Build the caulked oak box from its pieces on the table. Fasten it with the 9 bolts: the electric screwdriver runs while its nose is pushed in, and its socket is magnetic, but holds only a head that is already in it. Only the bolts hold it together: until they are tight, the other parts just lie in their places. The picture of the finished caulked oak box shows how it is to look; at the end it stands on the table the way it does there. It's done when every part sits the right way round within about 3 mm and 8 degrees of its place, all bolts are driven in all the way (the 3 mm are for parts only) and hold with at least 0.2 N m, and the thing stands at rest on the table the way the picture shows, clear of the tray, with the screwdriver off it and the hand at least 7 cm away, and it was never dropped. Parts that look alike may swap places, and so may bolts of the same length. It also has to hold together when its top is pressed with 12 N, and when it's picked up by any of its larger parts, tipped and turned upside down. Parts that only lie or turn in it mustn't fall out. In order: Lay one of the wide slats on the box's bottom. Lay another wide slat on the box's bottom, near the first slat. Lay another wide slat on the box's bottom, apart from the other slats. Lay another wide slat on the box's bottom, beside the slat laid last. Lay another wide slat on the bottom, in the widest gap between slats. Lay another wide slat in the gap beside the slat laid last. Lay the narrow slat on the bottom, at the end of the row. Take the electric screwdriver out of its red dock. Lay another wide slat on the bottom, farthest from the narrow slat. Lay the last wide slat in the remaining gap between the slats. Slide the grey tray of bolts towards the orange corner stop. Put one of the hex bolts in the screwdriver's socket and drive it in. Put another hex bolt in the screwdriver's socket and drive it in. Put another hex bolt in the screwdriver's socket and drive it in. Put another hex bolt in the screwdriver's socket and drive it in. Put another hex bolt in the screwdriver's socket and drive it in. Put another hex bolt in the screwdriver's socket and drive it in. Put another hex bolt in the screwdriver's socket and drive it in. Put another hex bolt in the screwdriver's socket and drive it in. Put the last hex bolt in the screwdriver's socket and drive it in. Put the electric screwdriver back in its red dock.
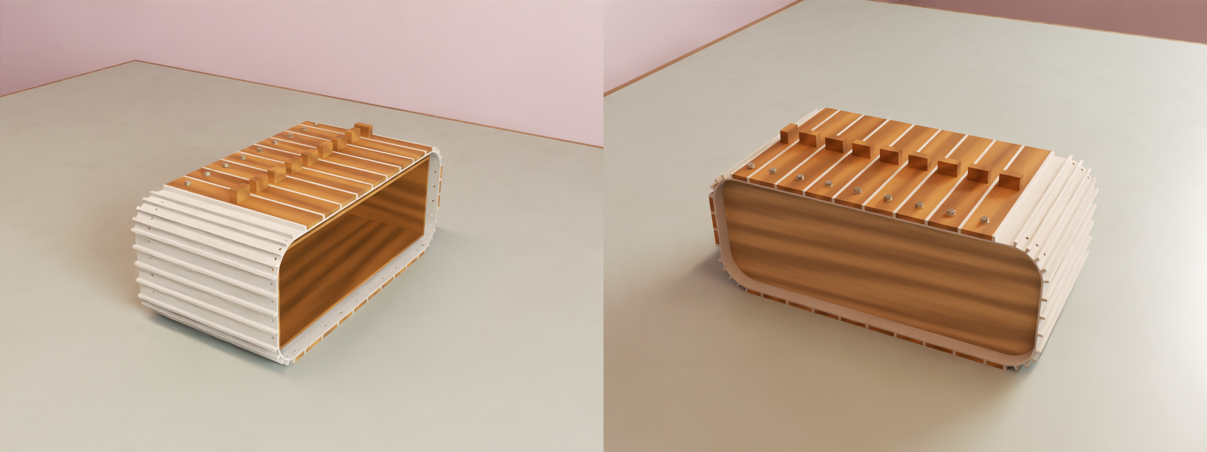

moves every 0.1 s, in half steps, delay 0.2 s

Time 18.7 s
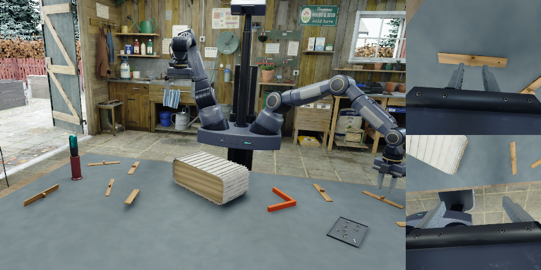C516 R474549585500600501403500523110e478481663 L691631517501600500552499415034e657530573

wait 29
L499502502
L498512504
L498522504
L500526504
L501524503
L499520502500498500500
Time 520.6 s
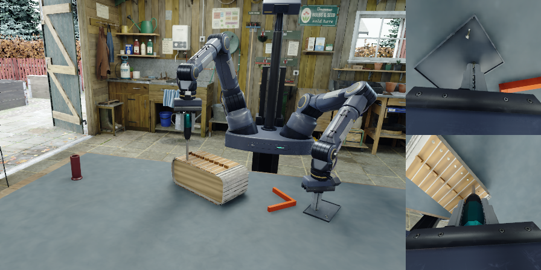C516 R486576535501600498401500486031e518488602 L612641495499600500401499486002e659535536

R499508502
hold
hold
hold
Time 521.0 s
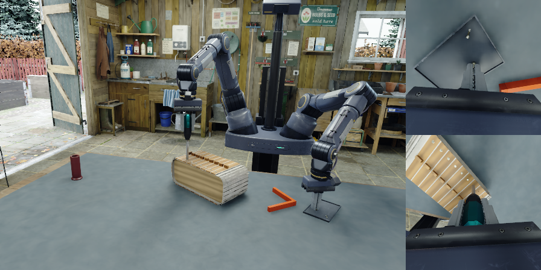C516 R486576535501600498401500486031e518488602 L612641495499600500401499486002e659535536

R502508501
hold
hold
R499508502
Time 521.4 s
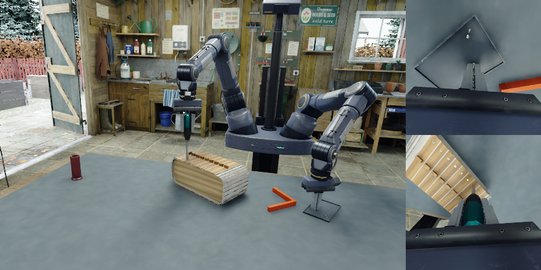C516 R486577535501600498401500486031e518488602 L612641495499600500401499486002e659535536

hold
hold
R501508503
hold
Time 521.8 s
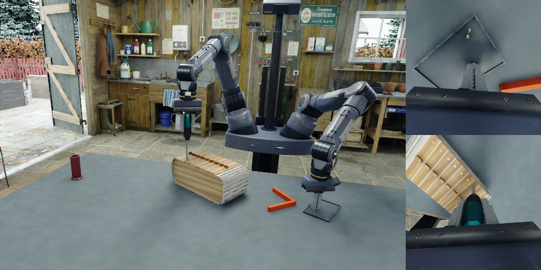C516 R486577535501600498401500486031e518488602 L612641495499600500401499486002e659535536

R499508502
hold
hold
R501508503
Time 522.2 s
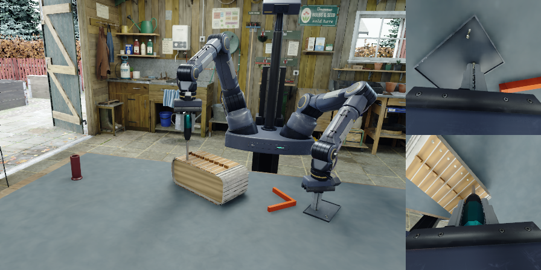C516 R486577535501600498401500486031e518488602 L612641495499600500401499486002e659535536

hold
hold
hold
hold
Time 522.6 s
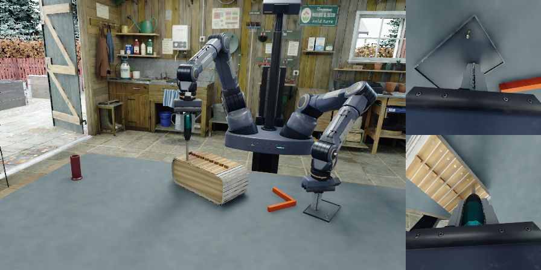C516 R486577535500600498401500486031e518488602 L612641495499600500401499486002e659535536

hold
hold
hold
hold
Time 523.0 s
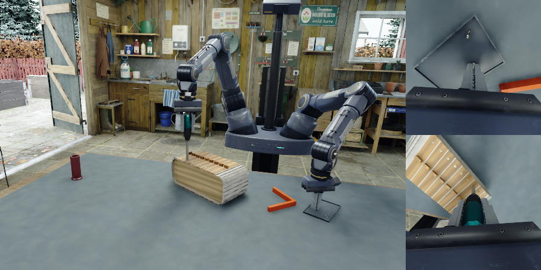C516 R486577535501600498401500486031e518488602 L612641495499600500401499486002e659535536

hold
hold
hold
hold
